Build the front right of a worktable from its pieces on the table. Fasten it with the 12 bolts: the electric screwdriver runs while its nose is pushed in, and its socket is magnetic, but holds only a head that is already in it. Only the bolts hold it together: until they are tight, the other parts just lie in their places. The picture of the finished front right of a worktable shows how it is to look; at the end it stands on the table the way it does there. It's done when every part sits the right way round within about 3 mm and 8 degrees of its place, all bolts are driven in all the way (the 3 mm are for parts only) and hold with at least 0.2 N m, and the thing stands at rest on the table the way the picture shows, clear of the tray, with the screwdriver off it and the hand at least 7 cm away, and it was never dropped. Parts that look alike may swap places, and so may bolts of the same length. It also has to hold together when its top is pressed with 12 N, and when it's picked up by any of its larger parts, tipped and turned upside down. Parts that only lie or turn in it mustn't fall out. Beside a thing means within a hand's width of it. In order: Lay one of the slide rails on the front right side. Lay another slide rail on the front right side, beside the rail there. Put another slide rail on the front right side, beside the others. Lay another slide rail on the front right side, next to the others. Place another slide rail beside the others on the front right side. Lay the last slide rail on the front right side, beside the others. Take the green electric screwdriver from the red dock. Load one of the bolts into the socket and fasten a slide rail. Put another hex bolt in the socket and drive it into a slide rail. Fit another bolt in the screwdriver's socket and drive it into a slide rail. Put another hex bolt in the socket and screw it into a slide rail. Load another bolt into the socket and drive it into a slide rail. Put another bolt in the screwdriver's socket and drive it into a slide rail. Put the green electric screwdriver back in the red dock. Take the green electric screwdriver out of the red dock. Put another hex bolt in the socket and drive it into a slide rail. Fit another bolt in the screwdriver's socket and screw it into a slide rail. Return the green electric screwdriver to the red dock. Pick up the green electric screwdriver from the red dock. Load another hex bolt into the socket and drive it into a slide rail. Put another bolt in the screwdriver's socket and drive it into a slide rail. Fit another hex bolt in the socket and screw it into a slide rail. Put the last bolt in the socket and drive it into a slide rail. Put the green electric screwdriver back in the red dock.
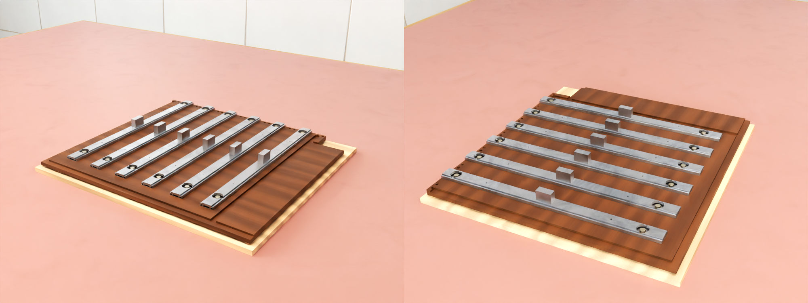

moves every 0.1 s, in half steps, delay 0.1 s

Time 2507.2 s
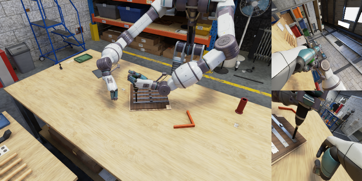C537 R456698488500600499531500405001t524543633i527573635m509555593e473640620 L487654501435476572573507568000t585383598i531441602m507449591e632609492

L500500502498504498500i500501496
L500500502498504498500
L499500504
Lm500499495
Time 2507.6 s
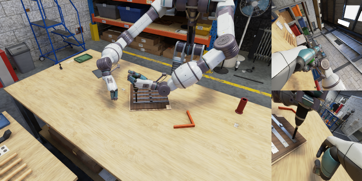C537 R457698488500600499531499405001t524543633i527573635m509555593e473640620 L487654502437477574575507566000t585383598i531441602m507449591e631608492

L500498502500500500500
hold
L502500500
hold
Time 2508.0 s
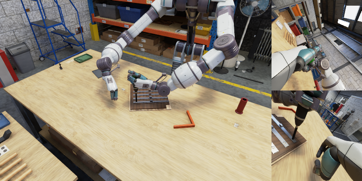C537 R457698488500600499531499405001t524543633i527573635m509555593e473640620 L487654502437476574575507566000t585383598i531441602m507450590e631608492

L500500500
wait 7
L500500502
L498502502
L498504502
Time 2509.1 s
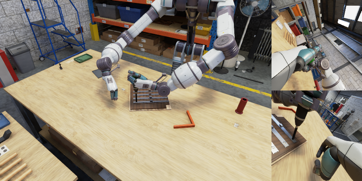C537 R457698488500600499531499405001t524543633i527573635m509555593e473640620 L487654502437476574575507566000t585383598i531441602m507450590e631608492

hold
L500504500
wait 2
L500502500
hold
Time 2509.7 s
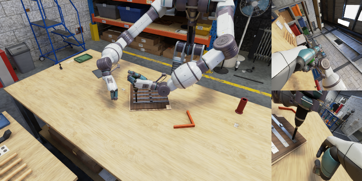C537 R457698488500600499531499405001t524543633i527573635m509555593e473640621 L487655502437477574575507566000t585383598i531441602m507450590e631608492

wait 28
L498504500
L498506498
L498508500
L498508500
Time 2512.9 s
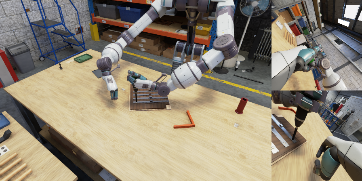C537 R457698488500600499531499405001t524543633i527573635m509555593e473640620 L487655502437478574575507566000t585383598i531441602m507450590e630609493

hold
L500506498
hold
hold
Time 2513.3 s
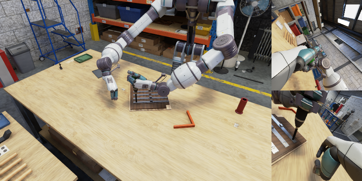C537 R457698488500600499531499405001t524543633i527573635m509555593e473640620 L486656502437478574575507566000t585383598i531441602m507450590e630609493

hold
L502506498
hold
L504506499
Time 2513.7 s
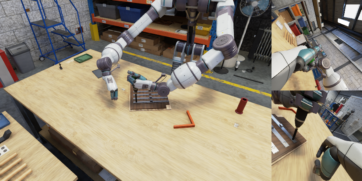C537 R457698488500600499531499405001t524543633i527573635m509555593e473640621 L487656502437478574575507566000t585383598i531441602m507450590e630609493

hold
L502504500
L500500500
L500498500
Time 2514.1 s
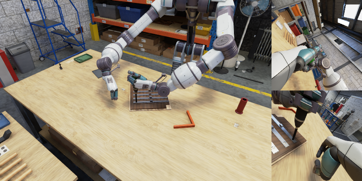C537 R457698488500600499531499405001t524543633i527573635m509555593e473640621 L487656502437478574575507566000t585383598i531441602m507450590e630609493

L502496498
hold
hold
L500498500
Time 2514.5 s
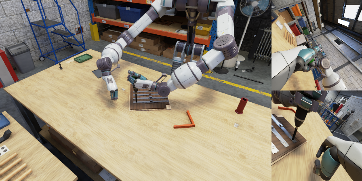C537 R457698488500600499531499405001t524543633i527573635m509555593e473640621 L487655502437477574575507566000t585383598i531441602m507450590e631609492

hold
hold
hold
hold
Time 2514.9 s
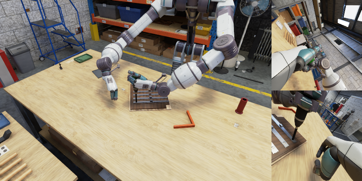C537 R456698488500600499531499405001t524543633i527573635m509555593e473640620 L487655502437477574575507566000t585383598i531441602m507450590e631609493

hold
hold
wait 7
L500500502
L498504502
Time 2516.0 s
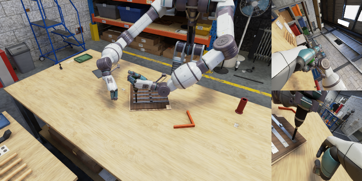C537 R457698488500600499531499405001t524543633i527573635m509555593e473640621 L487655502437477574575507566000t585383598i531441602m507450590e631609493

L498506502
L498508502
L500510500
hold
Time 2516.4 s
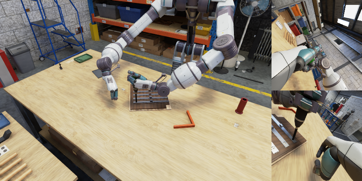C537 R457698488500600499531499405001t524543633i527573635m509555593e473640620 L487656502437478574575507566000t585383598i531441602m507450590e630609493

hold
hold
hold
hold
